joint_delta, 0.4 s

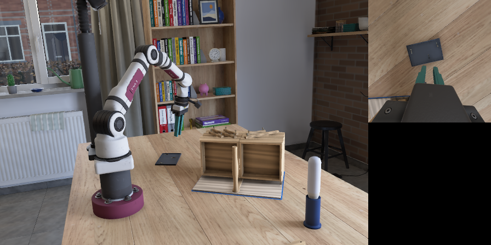R joints -44 42 80 -6 69 -119, 305 365 128, -14 13 -98, 67 74 0, 18. Camera -18 -1036 523, 24 94 -23, 96 -26 -6

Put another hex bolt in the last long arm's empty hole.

R466574491489431406500
